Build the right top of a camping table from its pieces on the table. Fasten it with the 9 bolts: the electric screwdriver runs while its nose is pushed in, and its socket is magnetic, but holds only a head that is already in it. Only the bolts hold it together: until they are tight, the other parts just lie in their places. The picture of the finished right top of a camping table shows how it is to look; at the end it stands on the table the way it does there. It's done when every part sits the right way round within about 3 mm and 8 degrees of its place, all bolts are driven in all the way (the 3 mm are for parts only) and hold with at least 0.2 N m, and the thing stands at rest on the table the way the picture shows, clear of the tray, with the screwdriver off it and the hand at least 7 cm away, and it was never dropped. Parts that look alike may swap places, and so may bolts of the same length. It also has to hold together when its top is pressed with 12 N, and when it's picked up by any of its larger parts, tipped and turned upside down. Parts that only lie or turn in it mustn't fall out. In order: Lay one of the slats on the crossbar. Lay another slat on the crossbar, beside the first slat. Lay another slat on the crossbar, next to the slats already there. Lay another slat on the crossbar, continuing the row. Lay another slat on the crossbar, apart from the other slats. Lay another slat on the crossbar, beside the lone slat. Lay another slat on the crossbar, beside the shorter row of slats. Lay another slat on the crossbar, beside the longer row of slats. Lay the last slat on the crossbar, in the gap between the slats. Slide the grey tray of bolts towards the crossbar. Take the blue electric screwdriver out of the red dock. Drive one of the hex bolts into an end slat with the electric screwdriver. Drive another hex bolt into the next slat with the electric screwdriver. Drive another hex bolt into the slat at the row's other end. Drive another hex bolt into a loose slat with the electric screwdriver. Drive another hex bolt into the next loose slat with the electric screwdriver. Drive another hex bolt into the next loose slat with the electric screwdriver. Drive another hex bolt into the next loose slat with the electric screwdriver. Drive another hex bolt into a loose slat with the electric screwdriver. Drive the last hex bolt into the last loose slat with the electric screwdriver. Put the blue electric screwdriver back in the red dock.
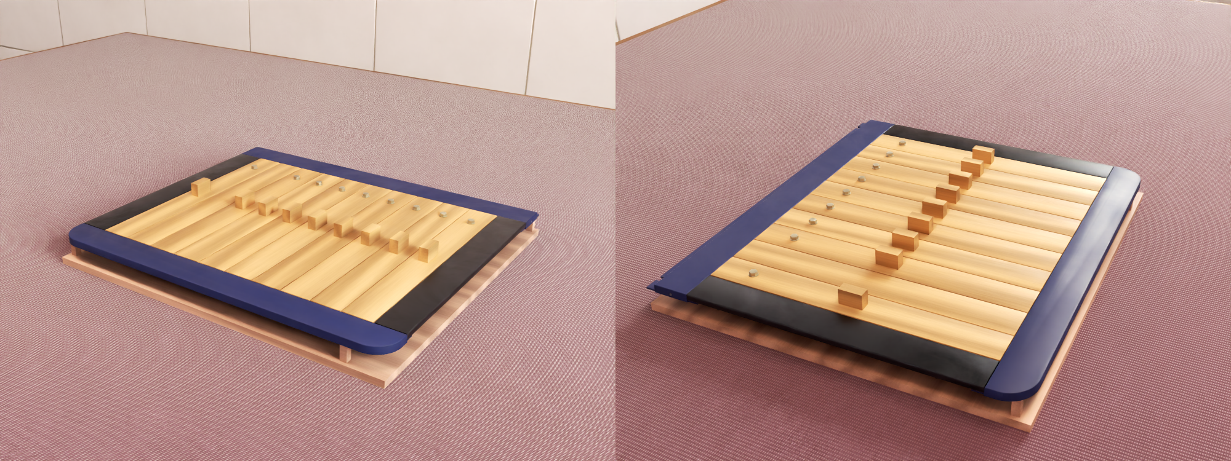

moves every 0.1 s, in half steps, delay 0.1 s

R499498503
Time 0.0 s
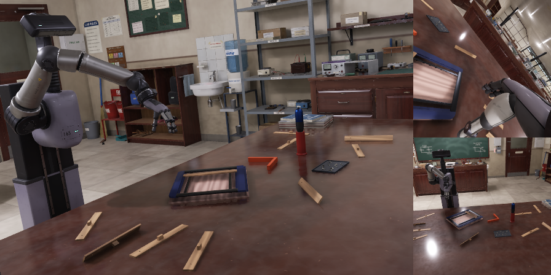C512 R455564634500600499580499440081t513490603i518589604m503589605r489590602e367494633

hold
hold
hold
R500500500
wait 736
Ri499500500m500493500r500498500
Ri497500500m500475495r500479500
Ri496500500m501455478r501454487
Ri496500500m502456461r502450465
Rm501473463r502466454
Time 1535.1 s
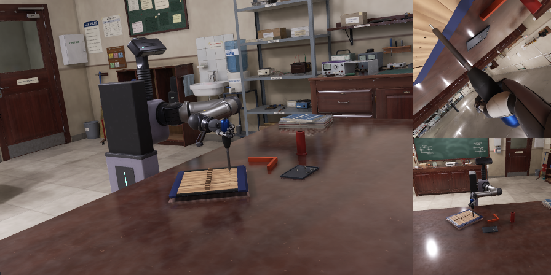C512 R511583660512510401599509512000t513541602i518548603m504537604r490545601e524568760

hold
Rm500494496
Rt497509496i499494498m499492495
Rm499493496
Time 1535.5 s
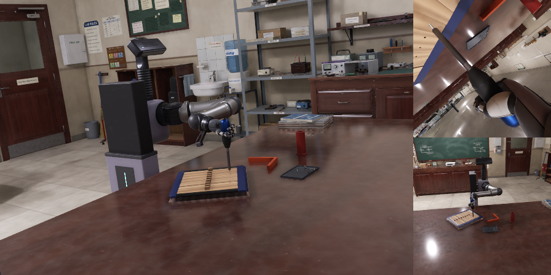C512 R511583660512510401599509512000t514540602i518548603m505535602r490545601e524568760

Rm500498499
Rm500499500
hold
hold
hold
Rm500499499
hold
hold
Rm500500501
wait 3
Rm500499499
R498494501
hold
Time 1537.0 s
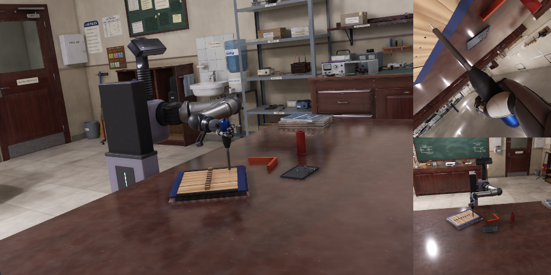C512 R511583660512510401599509512000t513541602i517548603m504535602r490545601e524568760

R498492501
R499494503m500500501
hold
R500498504
Rm500499500
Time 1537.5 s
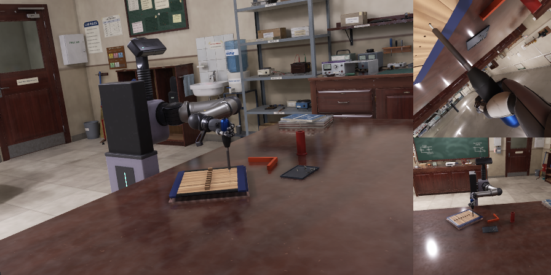C512 R511583660512510401599509512000t513541602i517548603m504536603r490545601e524568759

R498500504
R498500504
R499500503
R499500503
R499500503
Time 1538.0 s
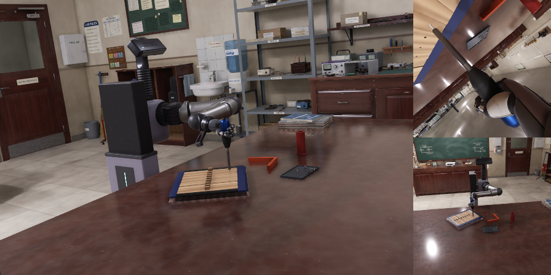C512 R510583660512510401599509512000t513541602i517548603m504535603r490545601e524568760

R499500503
R498502501
R499496503
hold
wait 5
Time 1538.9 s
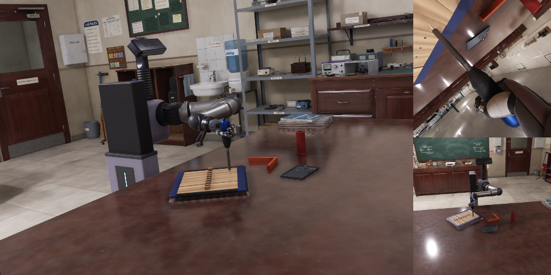C512 R511583660512510401599509512000t513541602i517548603m503536603r490545601e524568760

hold
hold
R498498501
hold
hold
hold
hold
hold
hold
hold
hold
Ri500494498
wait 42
R499496503
hold
R499494503
R499492503
R501492502
hold
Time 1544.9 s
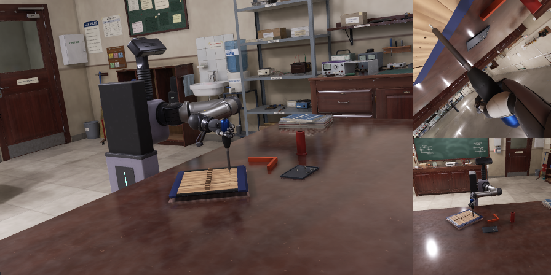C512 R511583660511510401599509512000t513541602i518548603m503536603r490545601e524568760

hold
R499498503
hold
R499500503
R499500503
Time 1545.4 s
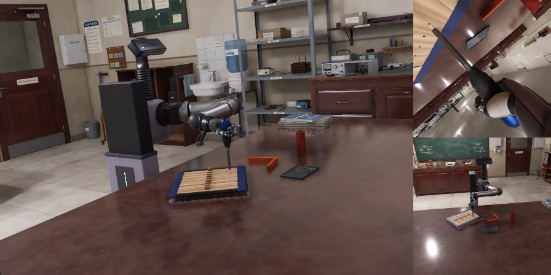C512 R511583660512510401599509512000t513541602i518548603m503536603r490545601e524568760

R499500503
R499500503
R499500503
R499500503
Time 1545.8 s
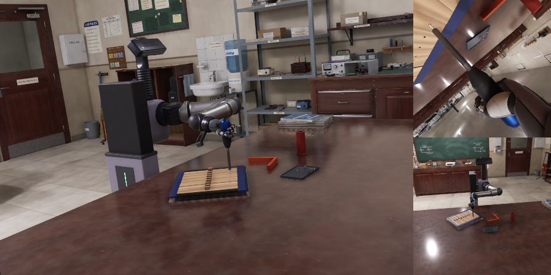C512 R511583660512510401599509512000t513541602i518548603m503536603r490545601e524568760

R498500504
R498500504
R498500504
R499500503
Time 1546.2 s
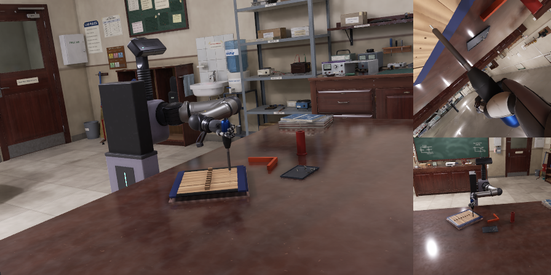C512 R511584660512510401599509512000t513541602i518548603m503536603r490545601e524569760

R498500501
R498500501
R498500501
R499500503
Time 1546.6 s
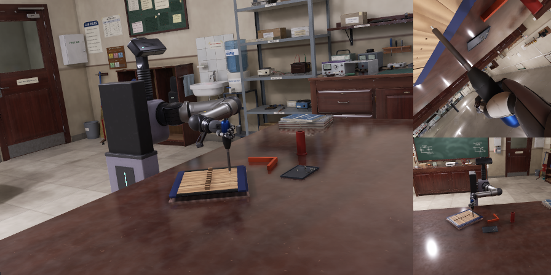C512 R511584660511510401599509512000t513541602i518548603m503536603r490545601e524569760

R499500503
R499500503
hold
hold
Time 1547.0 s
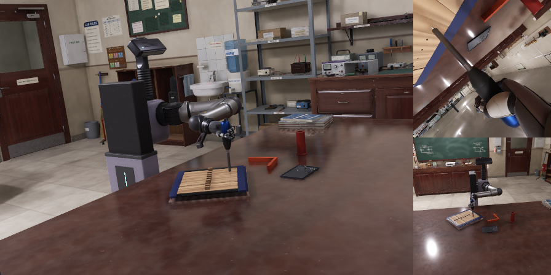C512 R511585660512510401599509512000t513541602i518548603m503536603r490545601e524569759

hold
hold
Rm500499499
hold
Rt500508497
Rm500500501
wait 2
Rm501499500
Rm501499499
Rm501498499
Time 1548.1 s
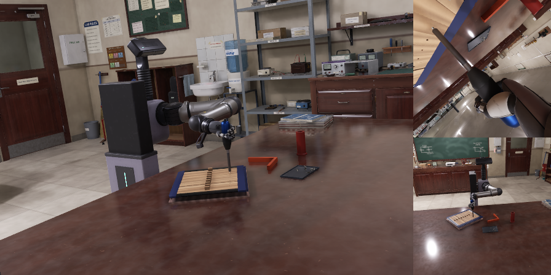C512 R511585660512510401599509512000t513541602i518548603m504536604r490545601e524569759

Rm500496497
Rt499509496
Rm500495497
Rm500495497
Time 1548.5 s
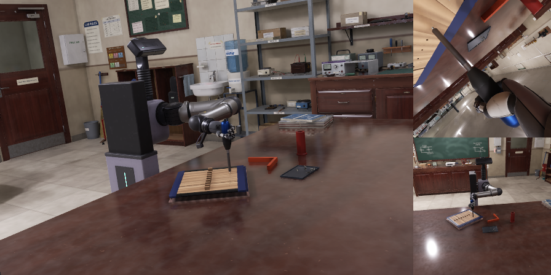C512 R511585660512510401599509512000t514540602i518548603m505535603r490545601e524569759

Rm500496498
Rt499512495i499492497m500499500
R499500503t502523487i499486493m501497499r500498499
R499502503t503525485i499484492m501496498
R499504503t503525485i499483492m501495497r500498499
Rt503523486i499484492
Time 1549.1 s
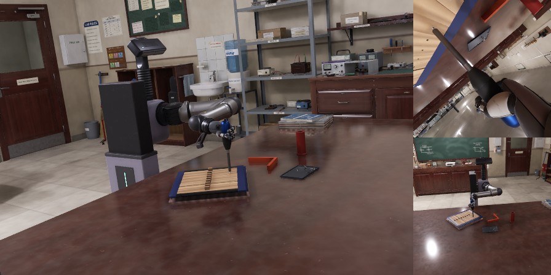C512 R511585660512510401599509512000t512543601i518547603m503535603r490544600e524569759

R500504500m501493496r500499500
R500504500m501492495r500499500
hold
Rr500498500
R501504502i499483492m501495497
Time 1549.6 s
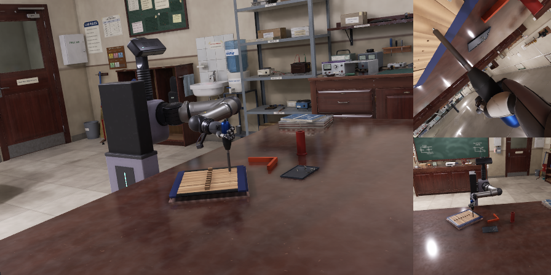C512 R511585660512510401599509512000t512543601i517547603m504534602r490543600e524569759

Rr500498499
Rt504522487i499484492m501496498r500498499
R499504503r501498499
Rm501497499
